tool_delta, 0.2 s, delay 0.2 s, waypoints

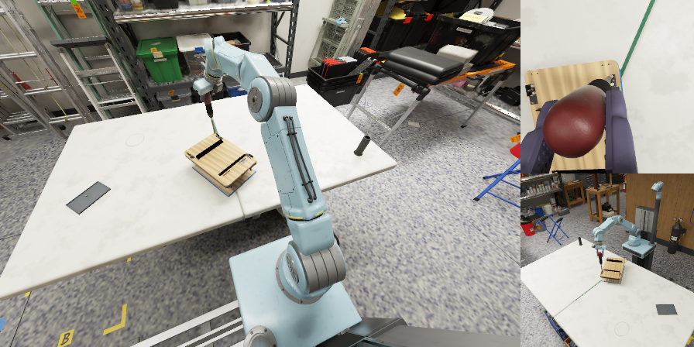R -220 376 733, -39 88 27, 59 1 81, 34. Base. Camera 691, 0 78 62, 100 0 0

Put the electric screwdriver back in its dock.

R502500497500500500491
